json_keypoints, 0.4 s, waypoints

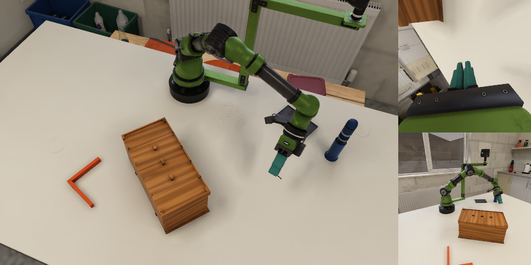R 333 422 129, 60 -14 -79, -75 22 -62, 6. Camera 871 370 1014, -54 -20 -82, -36 93 1
{"arm": {"points": [260.4, 437.8, 223.8, 342.7, 418.7, 137.5, 323.1, 424.5, 121.4]}}

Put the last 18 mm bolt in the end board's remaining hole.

{"arm": {"points": [329.6, 394.6, 233.2, 423.2, 377.8, 159.3, 409.3, 373.3, 145.5]}}
